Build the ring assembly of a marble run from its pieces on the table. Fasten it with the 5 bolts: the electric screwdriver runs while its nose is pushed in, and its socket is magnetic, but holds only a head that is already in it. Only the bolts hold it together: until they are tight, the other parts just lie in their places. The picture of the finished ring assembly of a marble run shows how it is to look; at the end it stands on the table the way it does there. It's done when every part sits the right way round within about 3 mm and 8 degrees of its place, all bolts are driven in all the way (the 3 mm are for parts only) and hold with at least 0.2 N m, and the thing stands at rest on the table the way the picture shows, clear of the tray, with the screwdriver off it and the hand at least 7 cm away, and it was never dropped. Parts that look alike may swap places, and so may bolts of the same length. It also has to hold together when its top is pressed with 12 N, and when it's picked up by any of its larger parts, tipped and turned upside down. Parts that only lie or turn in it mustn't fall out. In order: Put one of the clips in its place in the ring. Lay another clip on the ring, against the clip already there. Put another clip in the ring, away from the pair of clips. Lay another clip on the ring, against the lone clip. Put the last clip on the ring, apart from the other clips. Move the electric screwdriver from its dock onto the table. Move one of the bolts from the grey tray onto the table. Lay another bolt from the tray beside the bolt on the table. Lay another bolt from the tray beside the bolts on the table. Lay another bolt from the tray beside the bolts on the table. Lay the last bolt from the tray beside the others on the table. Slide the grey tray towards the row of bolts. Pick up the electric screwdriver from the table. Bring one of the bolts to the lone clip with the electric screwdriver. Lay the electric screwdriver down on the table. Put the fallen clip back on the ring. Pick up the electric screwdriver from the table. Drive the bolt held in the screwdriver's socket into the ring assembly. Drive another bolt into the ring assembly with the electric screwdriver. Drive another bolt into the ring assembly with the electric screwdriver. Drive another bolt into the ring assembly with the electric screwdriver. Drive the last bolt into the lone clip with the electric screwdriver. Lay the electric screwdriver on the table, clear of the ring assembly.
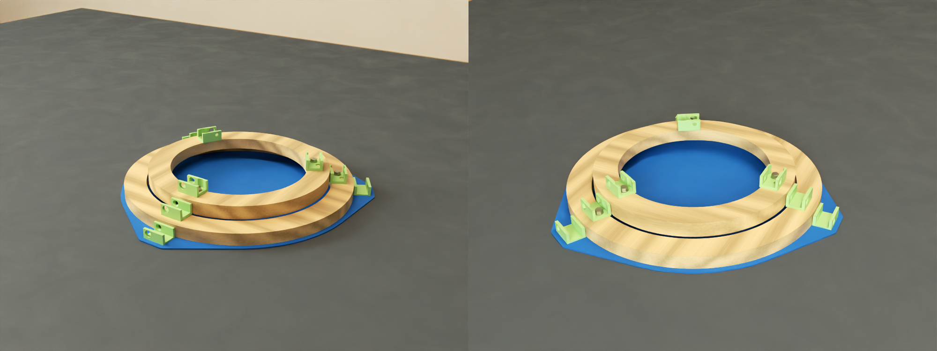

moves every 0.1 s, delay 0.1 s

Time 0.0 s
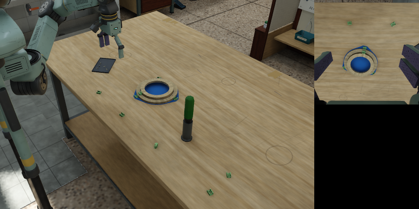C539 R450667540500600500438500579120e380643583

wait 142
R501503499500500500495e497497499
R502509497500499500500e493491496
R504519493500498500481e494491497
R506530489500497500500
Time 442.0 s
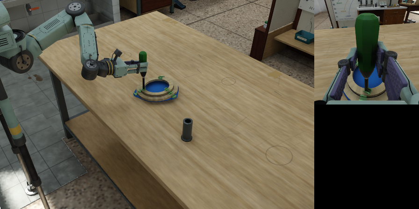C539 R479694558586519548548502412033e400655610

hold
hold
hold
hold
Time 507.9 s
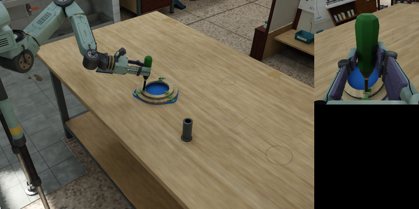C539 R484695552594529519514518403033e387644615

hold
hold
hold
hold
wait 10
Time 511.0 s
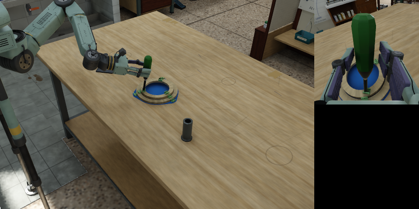C539 R484695552594529519514518403044e388645615

hold
hold
hold
hold
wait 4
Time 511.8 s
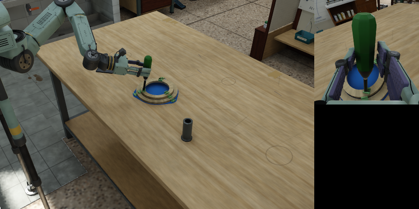C539 R484696552594529519514518403040e388645615

hold
hold
hold
hold
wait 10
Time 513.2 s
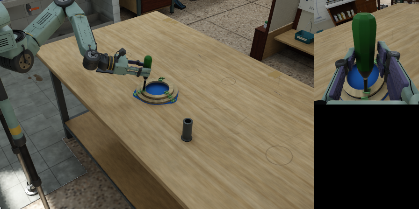C539 R484695552594529519514518403040e388645615

hold
hold
hold
hold
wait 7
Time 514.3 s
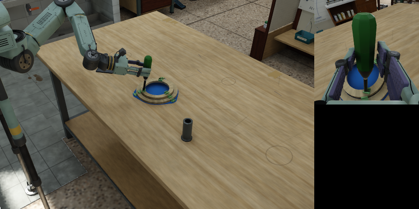C539 R484695552594529519514518403040e388645615

hold
hold
hold
hold
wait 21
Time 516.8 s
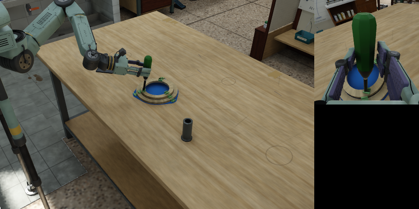C539 R484696552594529519514518403040e388645615

hold
hold
hold
hold
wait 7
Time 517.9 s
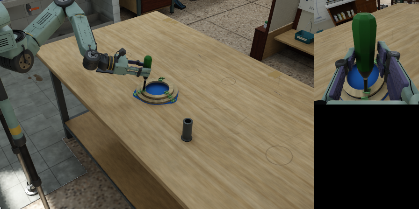C539 R484695552594529519514518403040e388645615

hold
R500500500500500500508
hold
hold
hold
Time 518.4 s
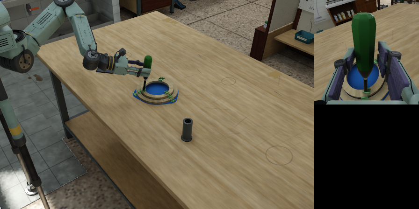C539 R484695552594529519514518403049e388645615

R500500501e498504503
R500501502499500501500e497508506
R499502504499500502500e496510507
R499506504499500504505e498512507
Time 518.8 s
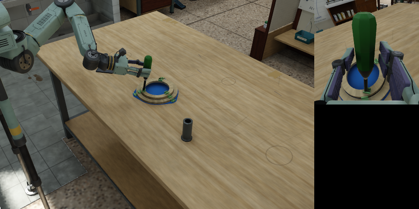C539 R484696553593530519514517403048e387647617

R498512502499499505500
R499515502499499506500
R498518502499499507497
R498521504499499508500
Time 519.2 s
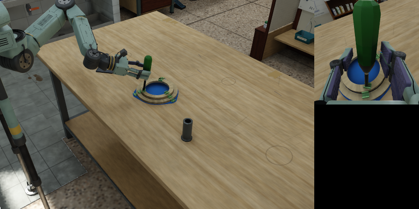C539 R483700554591537519514517402053e387650618

R498522503499498509500
R499523503499498510500
R500523503499498509500
R499522504499499507500
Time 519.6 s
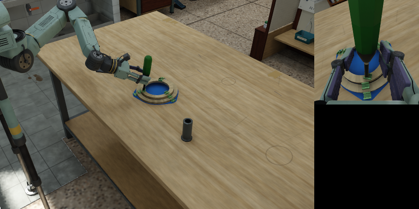C539 R483710555585549521514518403050e389653618

R499519504499499505474
R499516504
R498514502
R498510502
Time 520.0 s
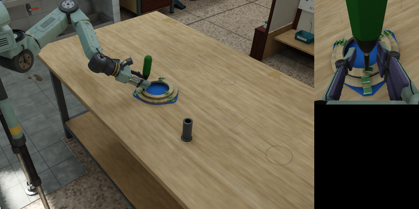C539 R483717557582554521514518403031e390656618

R498505502
R500502501
hold
hold
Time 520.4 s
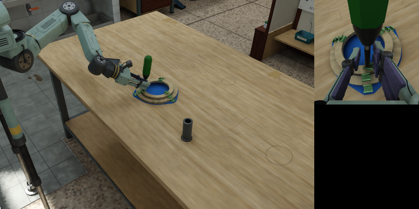C539 R482719557582554521514517403024e390657619

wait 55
R499500500500500500490
hold
R500500499e500496498
R500500499
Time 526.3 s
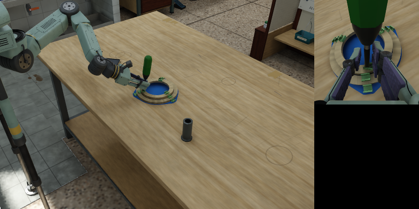C539 R482719557582554521514517403013e390657618

hold
hold
R500500500500500500486
hold
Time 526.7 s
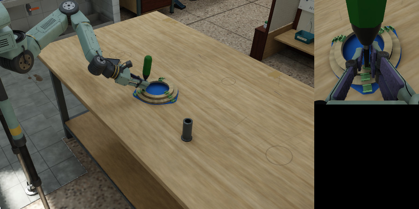C539 R482719557582554521514517403014e390656618

hold
hold
hold
hold
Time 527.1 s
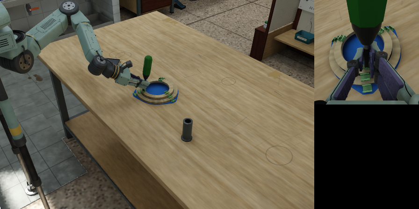C539 R482719557582554521514517402009e390657618

hold
hold
hold
hold
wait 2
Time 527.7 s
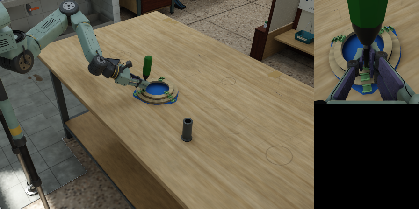C539 R482719557582554521514517402009e390657618

hold
hold
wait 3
R500501500
R500502500
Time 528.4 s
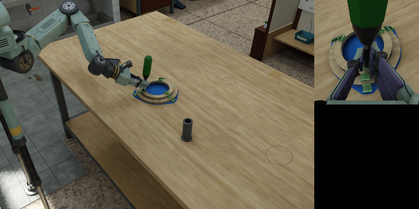C539 R482719557581554521514517402009e390657618

hold
R500503500
hold
hold
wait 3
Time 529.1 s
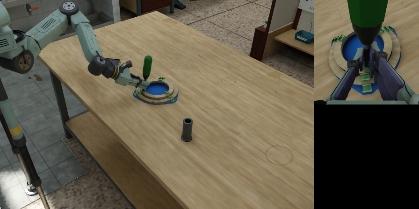C539 R482719557582554521514517402009e390657618

hold
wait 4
R501502500500498501500
R501502500501494501500
R501502500501491501500
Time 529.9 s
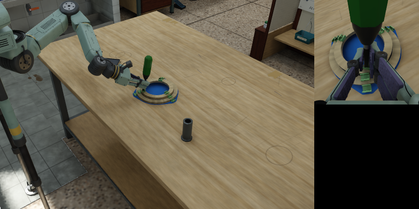C539 R482719557581554524518517403009e392657617

R500502501500491501500
R500502501500491500500
R500502501500490500500
R500503501500490501500
